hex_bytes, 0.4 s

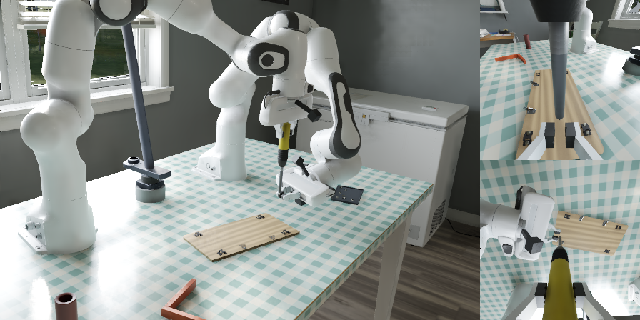R 146 339 1300, 1 100 0, -67 0 -74, 29. L 160 537 1310, -84 27 -47, -49 0 87, 12. Camera 635, 2 31 95, 100 -5 0

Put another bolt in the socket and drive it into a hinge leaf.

7FC8DE7F880D8055F6FFF7DE7FC7A9800800800DA7
